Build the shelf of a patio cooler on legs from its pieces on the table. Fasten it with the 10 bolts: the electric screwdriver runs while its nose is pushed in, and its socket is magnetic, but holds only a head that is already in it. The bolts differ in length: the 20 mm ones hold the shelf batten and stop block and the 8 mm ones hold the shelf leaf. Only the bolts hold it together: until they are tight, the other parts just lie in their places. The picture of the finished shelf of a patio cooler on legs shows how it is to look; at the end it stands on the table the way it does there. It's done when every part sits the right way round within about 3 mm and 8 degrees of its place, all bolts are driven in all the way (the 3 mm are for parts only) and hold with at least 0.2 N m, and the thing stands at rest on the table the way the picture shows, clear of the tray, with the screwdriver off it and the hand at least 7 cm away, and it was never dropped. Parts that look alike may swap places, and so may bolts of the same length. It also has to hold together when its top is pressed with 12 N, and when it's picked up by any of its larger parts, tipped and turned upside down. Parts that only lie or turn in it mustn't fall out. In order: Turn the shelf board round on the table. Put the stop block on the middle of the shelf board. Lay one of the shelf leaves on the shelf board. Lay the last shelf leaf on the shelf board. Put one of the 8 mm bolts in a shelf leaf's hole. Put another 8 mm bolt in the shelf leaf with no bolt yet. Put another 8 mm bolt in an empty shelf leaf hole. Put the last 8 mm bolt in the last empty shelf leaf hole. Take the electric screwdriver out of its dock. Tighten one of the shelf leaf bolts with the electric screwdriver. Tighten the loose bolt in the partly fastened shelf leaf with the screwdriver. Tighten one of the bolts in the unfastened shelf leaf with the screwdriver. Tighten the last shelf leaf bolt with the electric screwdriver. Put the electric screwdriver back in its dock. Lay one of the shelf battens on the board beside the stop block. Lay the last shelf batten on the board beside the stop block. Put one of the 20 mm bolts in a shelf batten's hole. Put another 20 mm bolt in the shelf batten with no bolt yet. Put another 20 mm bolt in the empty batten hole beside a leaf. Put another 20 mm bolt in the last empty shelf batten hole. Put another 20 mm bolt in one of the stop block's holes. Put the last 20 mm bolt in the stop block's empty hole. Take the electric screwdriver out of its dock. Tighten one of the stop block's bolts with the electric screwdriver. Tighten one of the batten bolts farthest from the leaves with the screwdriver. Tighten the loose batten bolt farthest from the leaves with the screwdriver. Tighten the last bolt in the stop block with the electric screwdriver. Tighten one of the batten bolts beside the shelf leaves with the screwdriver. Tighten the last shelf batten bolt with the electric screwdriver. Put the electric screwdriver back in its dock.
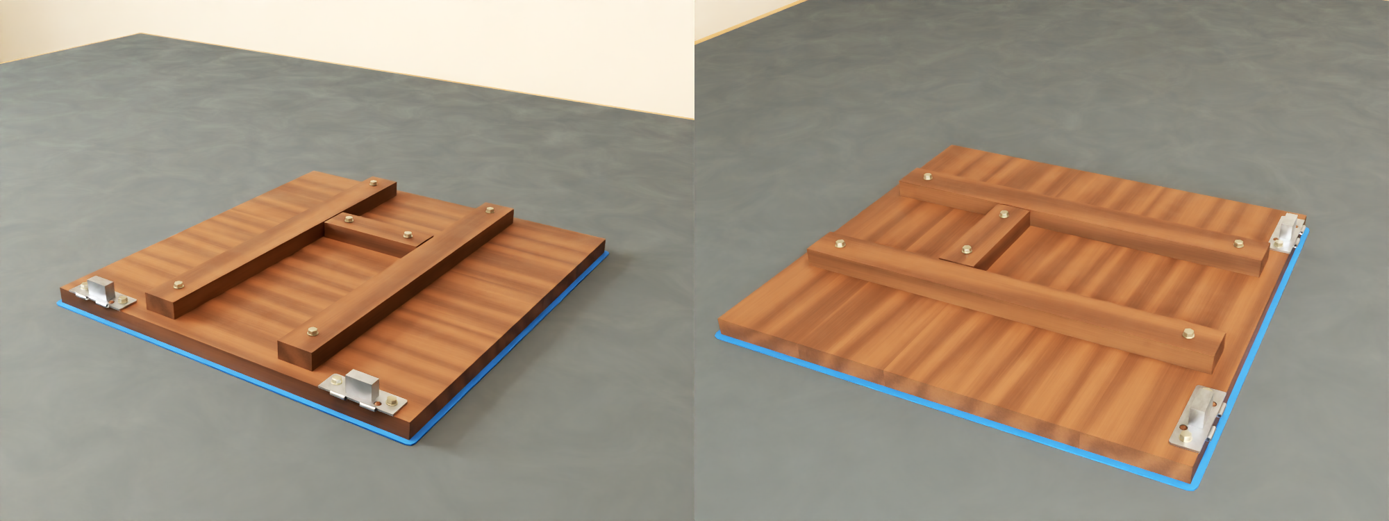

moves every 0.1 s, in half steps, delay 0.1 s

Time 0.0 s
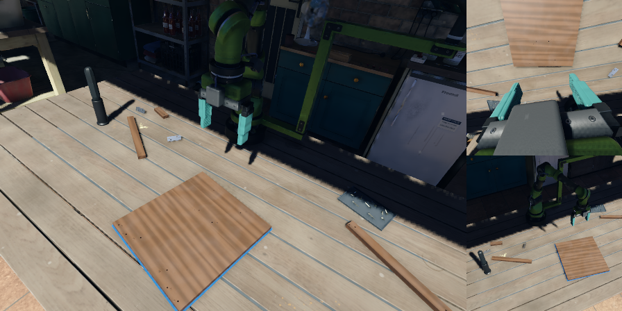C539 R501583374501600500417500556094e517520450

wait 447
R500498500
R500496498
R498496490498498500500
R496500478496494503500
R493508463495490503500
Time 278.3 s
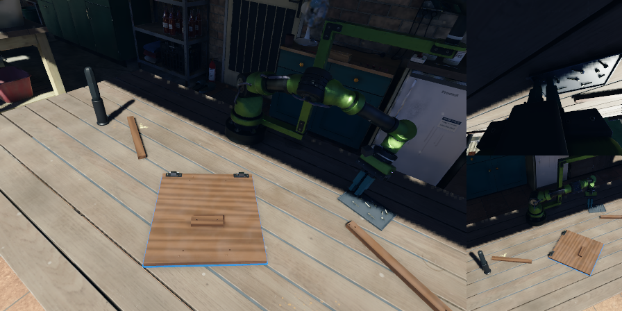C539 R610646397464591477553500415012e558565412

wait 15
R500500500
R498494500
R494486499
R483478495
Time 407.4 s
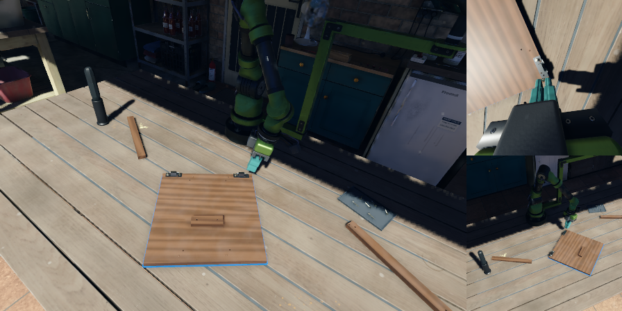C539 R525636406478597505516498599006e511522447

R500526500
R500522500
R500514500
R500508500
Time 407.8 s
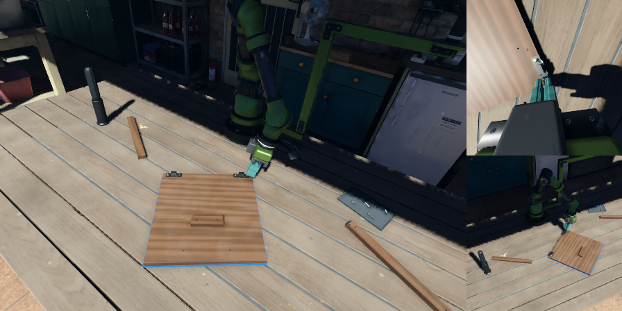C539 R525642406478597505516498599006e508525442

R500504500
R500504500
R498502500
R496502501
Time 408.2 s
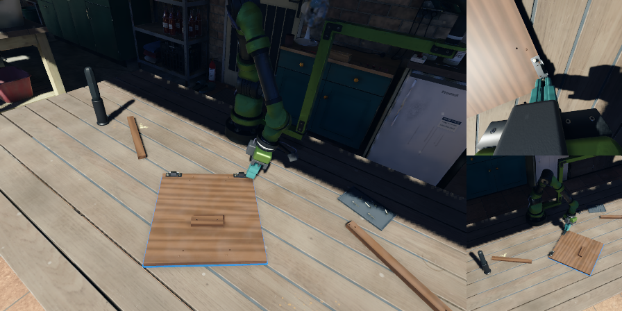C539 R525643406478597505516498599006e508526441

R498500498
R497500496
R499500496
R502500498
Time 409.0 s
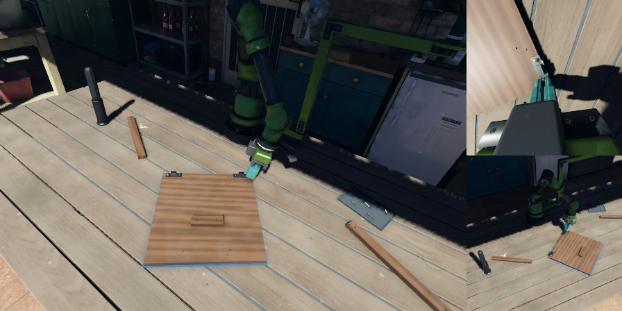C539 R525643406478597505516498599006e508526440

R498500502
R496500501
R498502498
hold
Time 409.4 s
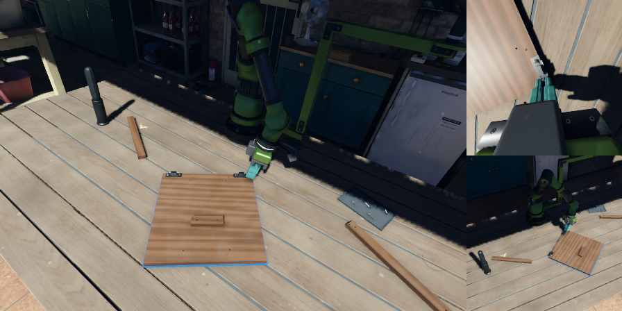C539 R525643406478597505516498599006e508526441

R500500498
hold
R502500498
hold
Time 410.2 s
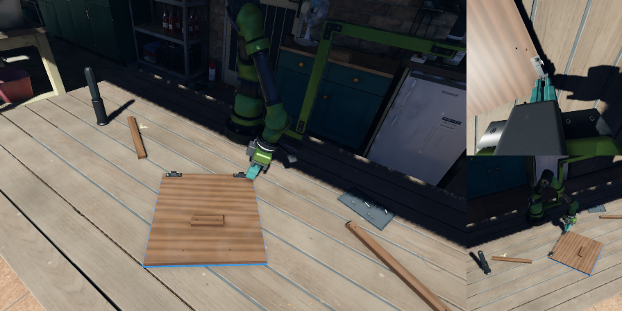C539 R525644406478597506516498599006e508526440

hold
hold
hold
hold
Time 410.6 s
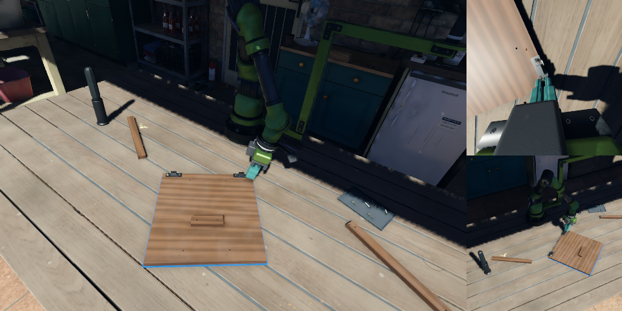C539 R525644406478597506516498599006e508526440

hold
hold
hold
R500502500500500500514
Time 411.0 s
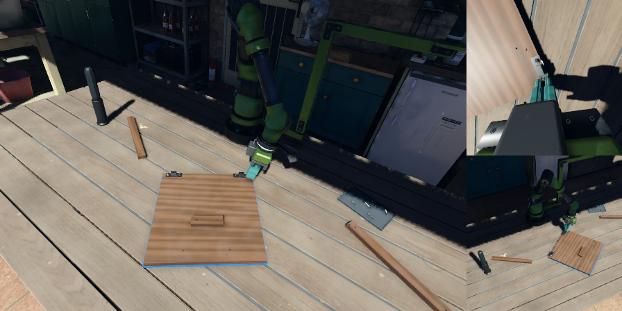C539 R525644406478597506516498599006e508526440

R500502500500500500504
R500500500
R499496494
R500490500
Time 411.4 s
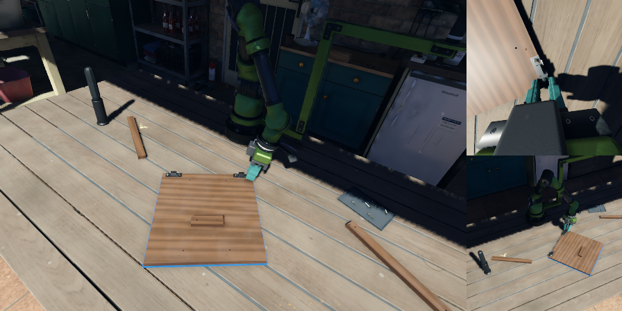C539 R525644406478597505516498599020e508526440

R502480500500500500508
R500470500
R500470500
R500478500
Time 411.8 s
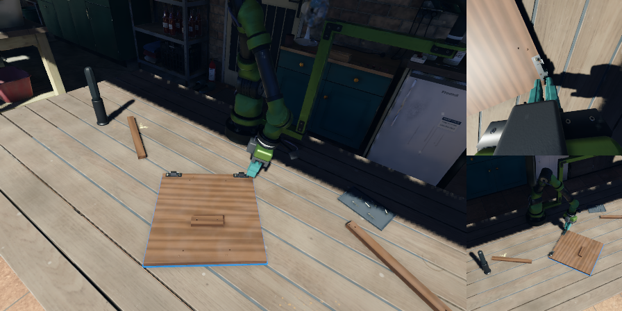C539 R525640406478597505516498599010e509524444

R500488500
hold
hold
hold
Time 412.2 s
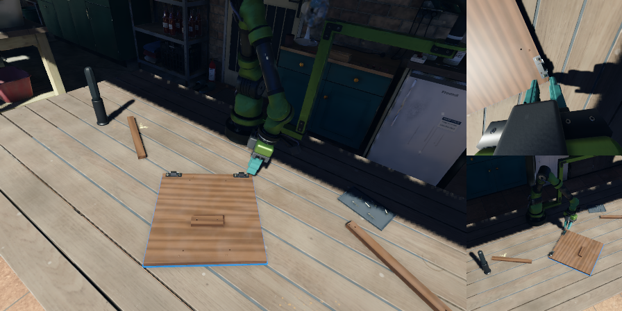C539 R525636406478597506516498599022e510522447

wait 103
R500498500
R500490500
R496478501500502500540
R490458502500502500540
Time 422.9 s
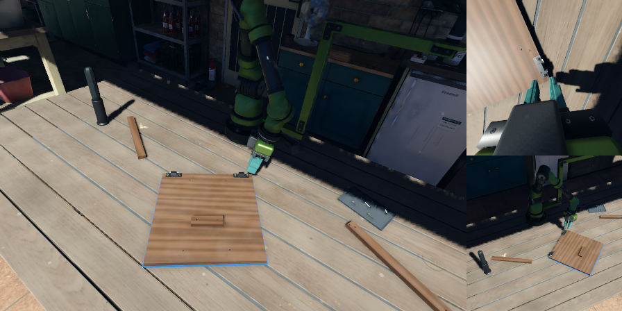C539 R525635406478597506516498599022e511522448

R482442503500504502540
R471430506500506502540
R457424510500506502533
R444428515500506502500
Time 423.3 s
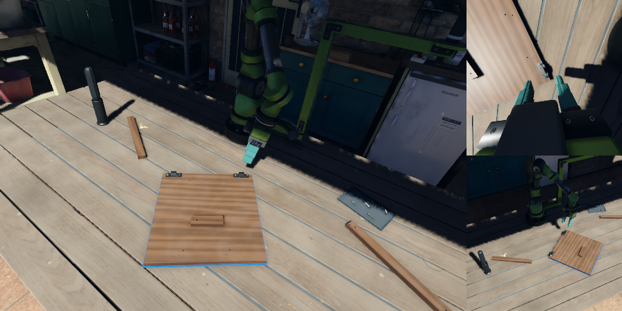C539 R520621407478597506519498598053e517518460

R434436519500506502500
R425446521503506504500
R419454522503506504500
R415460523500506502500
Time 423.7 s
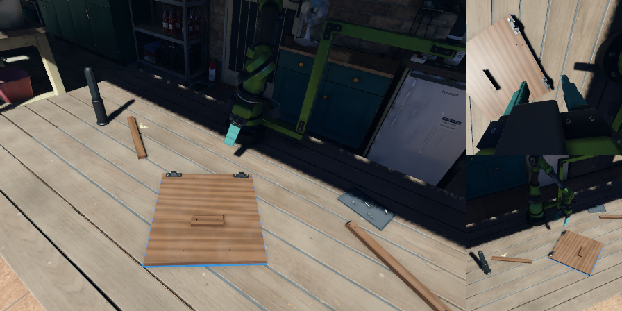C539 R505608411476597507524498597064e530516474

R413464525500506502500
R410468528501506504500
R408470528501506504500
R409474532503506504500
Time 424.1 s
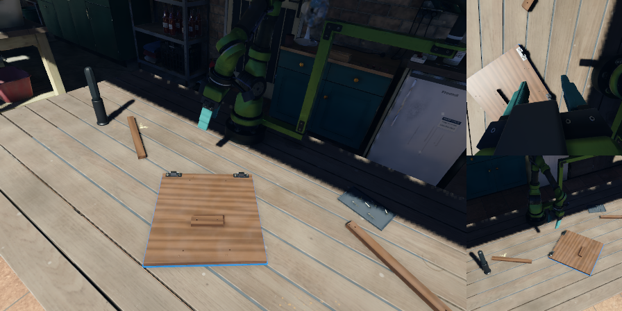C539 R488601416476597508528499596064e533517477

R411476534503508504500
R410480532501508504500
R412482530500506502500
R414482531500506502500
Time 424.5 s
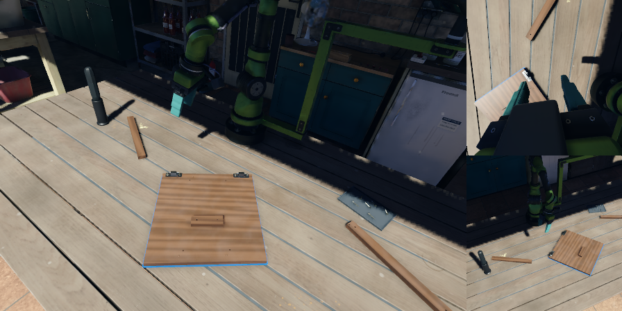C539 R465595424474596510534499594064e529516475

R415484533501506504500
R414484537501506504500
R414484539501506504500
R414488541501506504500
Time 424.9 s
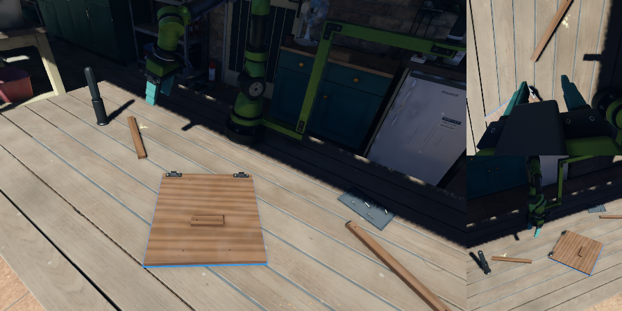C539 R449592431474596512537499593064e522516472

R415490543500506502500
R417490545500506502500
R417490545501506504500
R415490545501506504500
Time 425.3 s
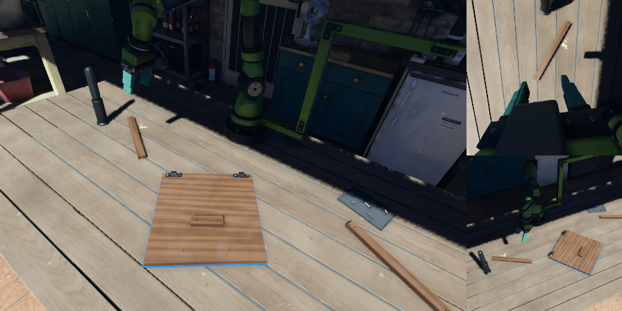C539 R428589442473595514542499591064e512517470

R416492547502506502500
R416492547502506502500e440516504
R416490547501506504500
R417490553501508504500
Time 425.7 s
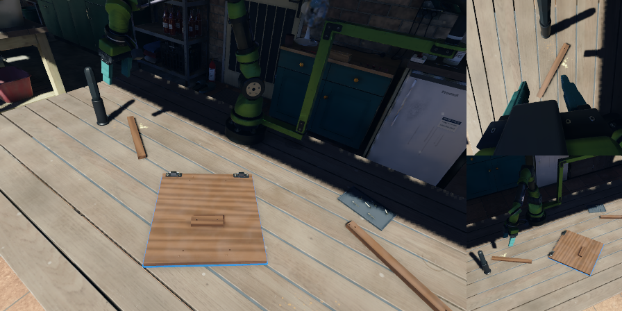C539 R409587452472595516546499589064e499520470

R419492555501506504500
R419492557500506502500
R420492561501506504500
R426494559501506504500
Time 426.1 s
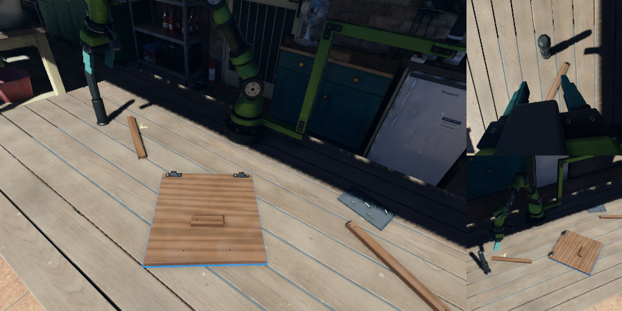C539 R391585465472594518551499586064e486526471

R435496554500506502500
R449500541500504502500
R463504532501504504500
R479506516
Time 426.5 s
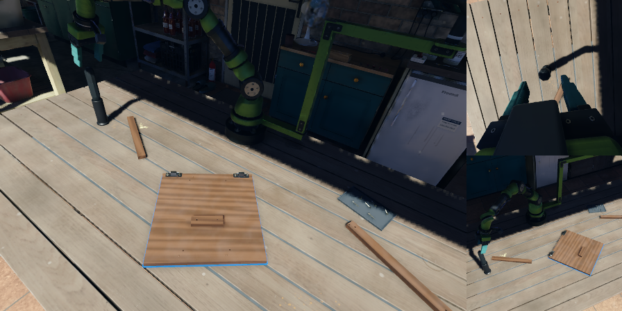C539 R378585475471594519554500584064e474534473

R491506506
hold
hold
R500500498
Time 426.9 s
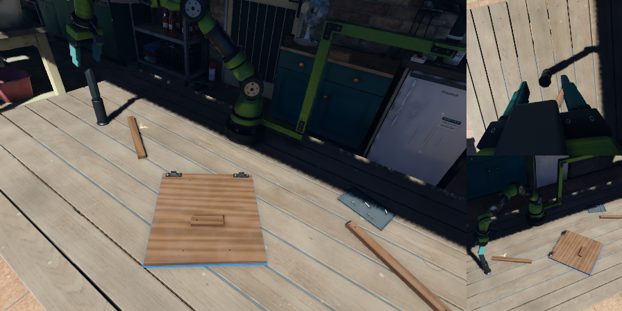C539 R376586477470593520554500584064e471535473

hold
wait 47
R498504500
R496510503500500500480
R495520503500498500500
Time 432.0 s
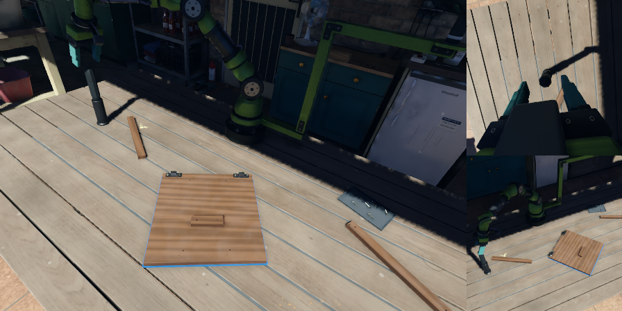C539 R376586477470593520554500584064e471536473

R493530504
R495538503
R496540501
R498536500
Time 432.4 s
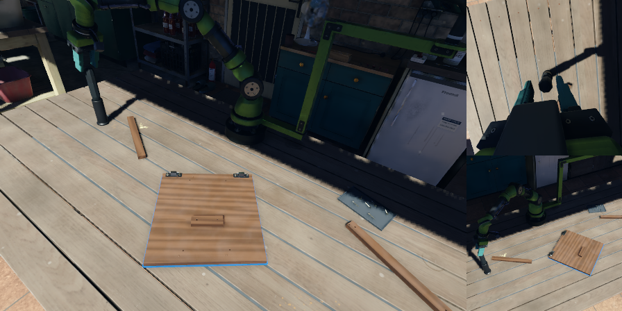C539 R375592477470593519554500584044e470537474

R500530500
R500520500
R500512500
R500506500
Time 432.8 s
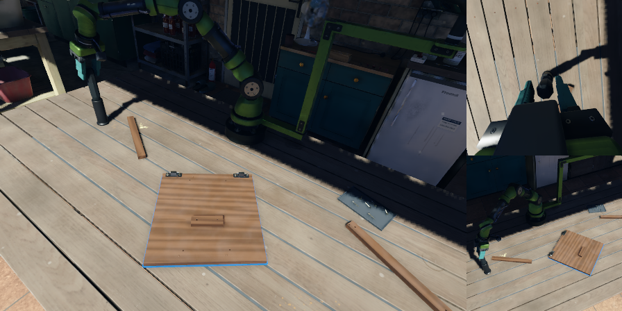C539 R375599477470593519554500584044e470537474

hold
R500500500500500500460
R500500500500500500460
R500500500500500500460
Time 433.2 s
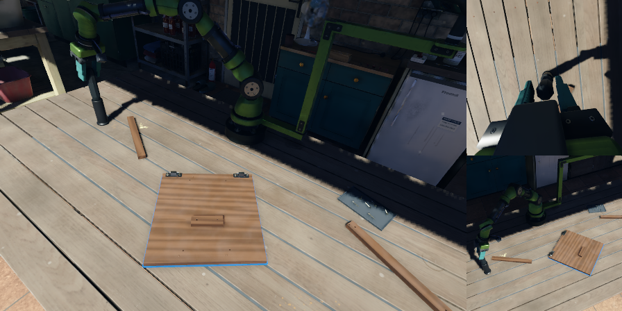C539 R375600477470593519554500584044e469537474

R500500500500500500460
hold
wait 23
R500494500
R500486500
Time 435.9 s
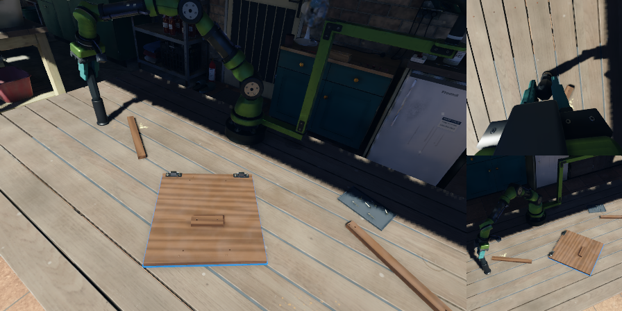C539 R375600477470593519554500584029e469537474

R500470498
R500454500
R500446500
R500444502
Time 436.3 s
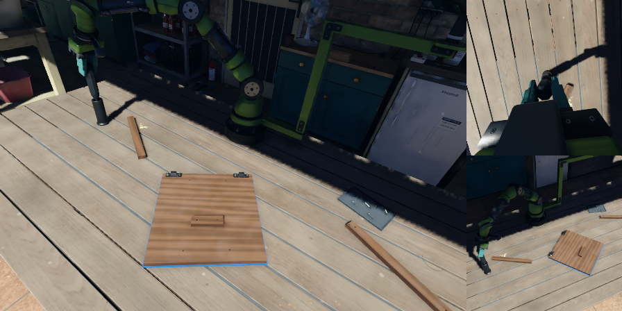C539 R375596477470593519554500584029e470537473

R498442500
R496442499
R499442496
R505444497500498500500
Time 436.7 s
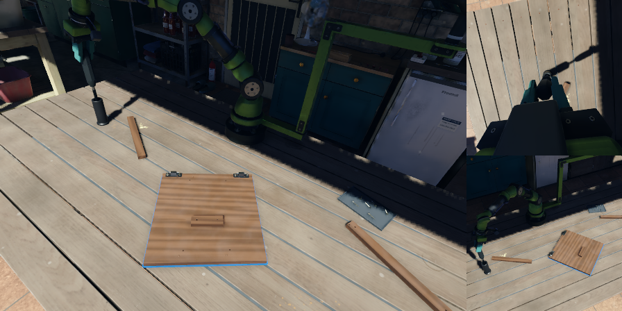C539 R375582477470593519554500584029e469537473

R515450493500494500500
R524458485500490500500
R540470468500486500500
R558480454500480500500
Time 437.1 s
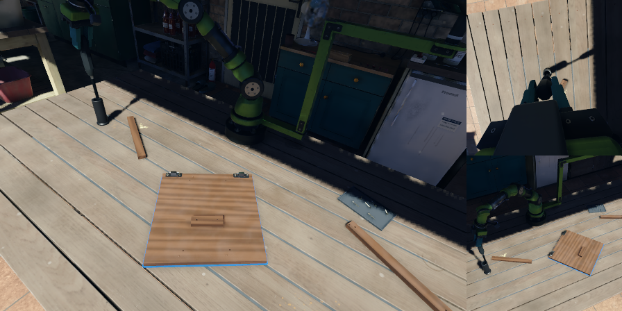C539 R378571475469594518550500587029e471536472

R569488448500476500500
R571492447500474500500
R575492446500476500500
R581492443500476500500
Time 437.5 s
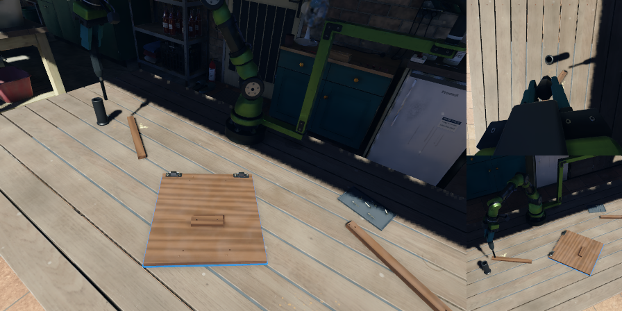C539 R390569466466593513537500593029e487525471

R581496445500476498500
R579498448500476498500
R577500448500474500500
R578502450500474500500
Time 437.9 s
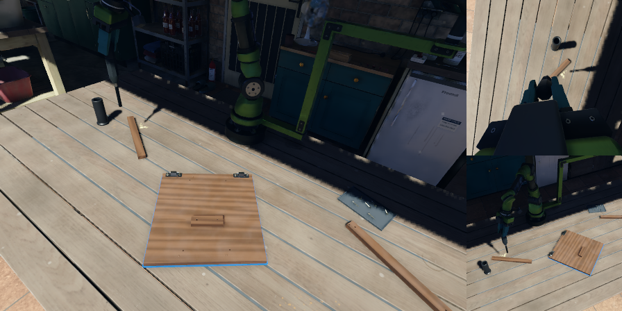C539 R409568452464593506517500599029e504518471

R580502452500476498500
R581500454500476498500
R582500453500476500500
R584502453500474500500
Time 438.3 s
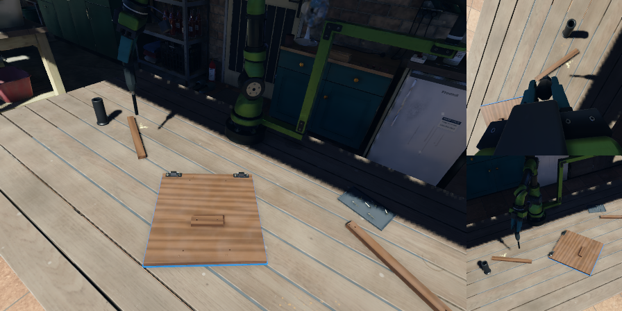C539 R426568442464593499497500600029e519516473

R585504457502474498500
R588504458502474498500
R588504460500476500500e560508515
R588504460500476500500
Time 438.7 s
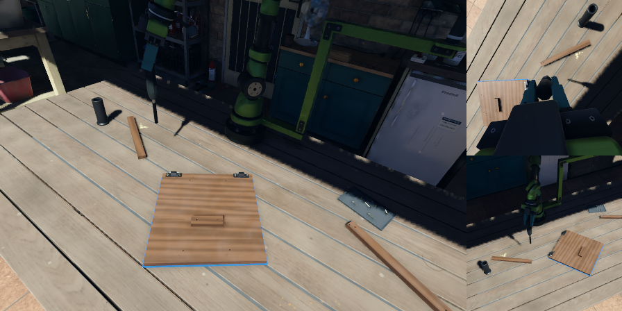C539 R445569432465593493478499598029e532517476

R588504462500474500500
R591504464500474498500
R591506466500474498500
R591508464500474500500
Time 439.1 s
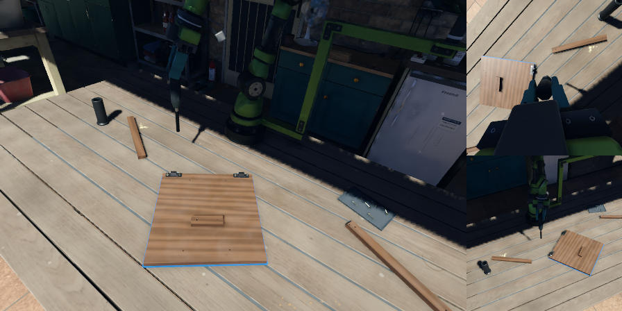C539 R465571423467593486460499591029e544519481

R593508463500474500500
R593508465500476500500e533516524
R591512468500474498500
R590516470500474498500
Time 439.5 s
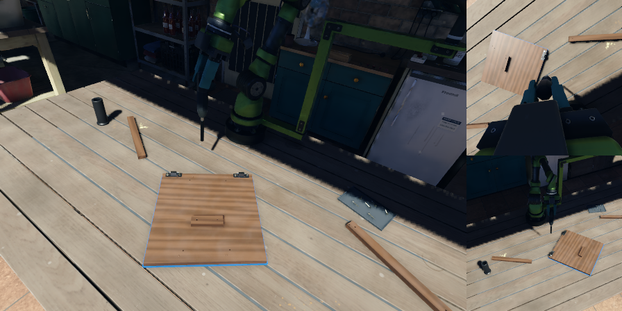C539 R485573415470593480443499582029e552523487

R590518470500474500500
R588520470500474500500
R582530474500474500500
R577538477500474500500
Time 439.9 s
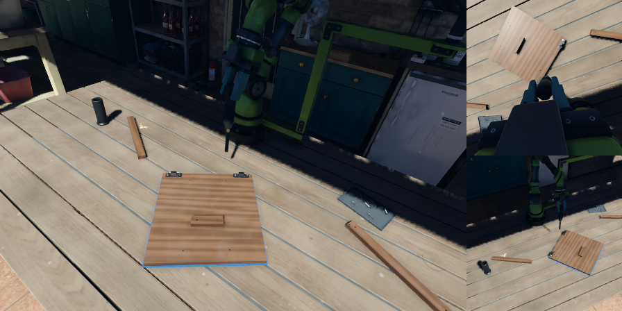C539 R505577408475593474427500569029e555525493

R564542481502478498500
R546540487500482498500
R527530493500488500500e502502500
R512518498500494500500
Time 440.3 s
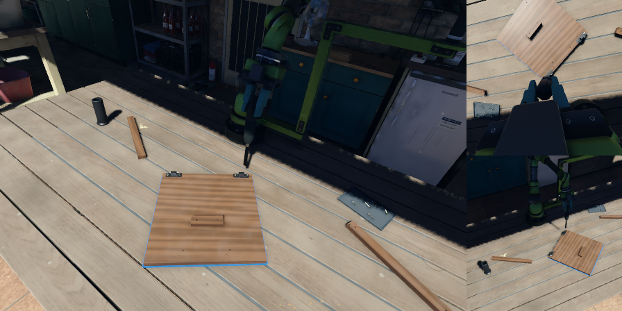C539 R519586404480593470417500556029e555526495

R502508500
hold
hold
hold
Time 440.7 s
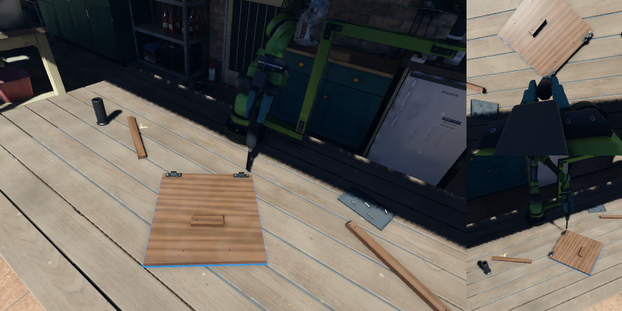C539 R521589404481593470415500553029e555526495

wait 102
R502504502
R503512504
R504520507
R505526507
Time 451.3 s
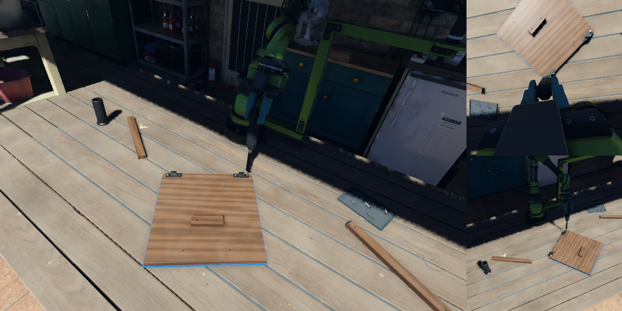C539 R521591404481593470416500554029e555526495

R505522505
R501514504
R500508502
R502506502
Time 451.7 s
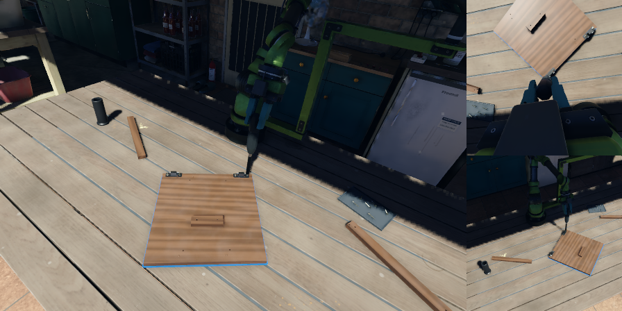C539 R521595405481593470416500554029e556526496

hold
R500500500
hold
hold
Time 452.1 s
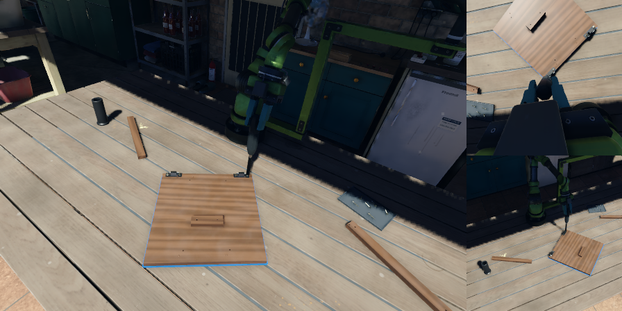C539 R522596405481593470416500554029e556526495

hold
hold
hold
hold
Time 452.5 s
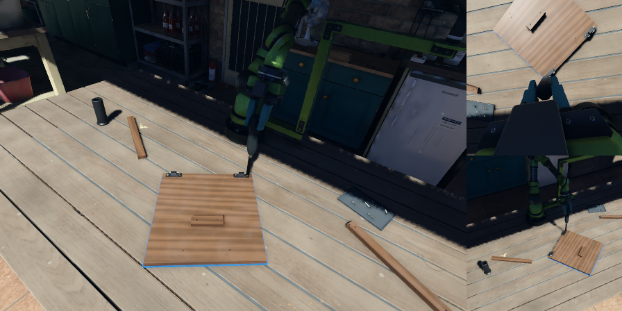C539 R522596405481593470416500554029e556526495

hold
R498500498
hold
R497500496
